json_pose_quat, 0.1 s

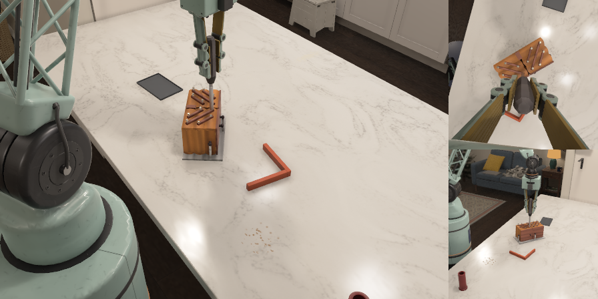R 575 -127 254, 2 2 -100, 90 -43 1, 28. Base. Camera -384 -426 822, 73 20 -65, 26 -97 0
{"arm": {"position": [0.575, -0.127, 0.254], "rotation": [0.000, -0.845, -0.534, -0.014], "gripper": 0.028}, "base": [0.000, 0.000, 0.000]}

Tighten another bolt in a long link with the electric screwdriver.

{"arm": {"position": [0.575, -0.127, 0.258], "rotation": [0.001, -0.846, -0.533, -0.015], "gripper": 0.000}}
